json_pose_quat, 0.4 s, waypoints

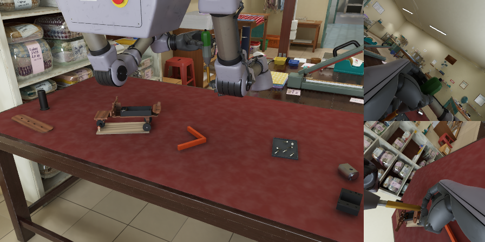R 486 -27 974, -57 81 -14, 81 51 -31, 0, tips 16 39 108, 21 51 109, 5 44 68, -11 41 61, -27 39 55. L 461 -21 1160, -50 -86 -6, -84 50 -20, 27, tips 15 -24 124, 22 -66 125, 5 -66 125, -12 -66 121, -31 -62 109. Base. Camera -652 -490 1391, 80 41 -43, 46 -89 -1
{"right": {"position": [0.486, -0.027, 0.974], "rotation": [0.622, -0.450, -0.606, -0.209], "gripper": 0.000, "thumb": [0.016, 0.039, 0.108], "index": [0.021, 0.051, 0.109], "middle": [0.005, 0.044, 0.068], "ring": [-0.011, 0.041, 0.061], "little": [-0.027, 0.039, 0.055]}, "left": {"position": [0.461, -0.021, 1.160], "rotation": [0.556, 0.298, -0.664, 0.402], "gripper": 0.027, "thumb": [0.015, -0.024, 0.124], "index": [0.022, -0.066, 0.125], "middle": [0.005, -0.066, 0.125], "ring": [-0.012, -0.066, 0.121], "little": [-0.031, -0.062, 0.109]}, "base": [0.000, 0.000, 0.000]}

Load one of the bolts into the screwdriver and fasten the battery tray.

{"right": {"position": [0.485, -0.025, 0.976], "rotation": [0.652, -0.429, -0.586, -0.219], "thumb": [0.016, 0.042, 0.106], "index": [0.021, 0.047, 0.106], "ring": [-0.011, 0.040, 0.062]}, "left": {"position": [0.461, -0.021, 1.161], "gripper": 0.013, "thumb": [0.020, -0.059, 0.112], "index": [0.020, -0.046, 0.118], "middle": [0.005, -0.059, 0.123], "ring": [-0.013, -0.063, 0.120]}}
